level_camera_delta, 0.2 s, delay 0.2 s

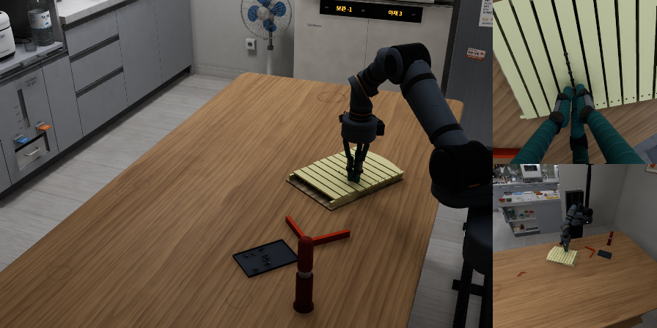R 310 897 1504, -1 100 2, 44 -1 90, 10. Base. Camera 945, -1 49 87, 100 2 0

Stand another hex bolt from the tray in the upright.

R500503500500500500499 B500500500
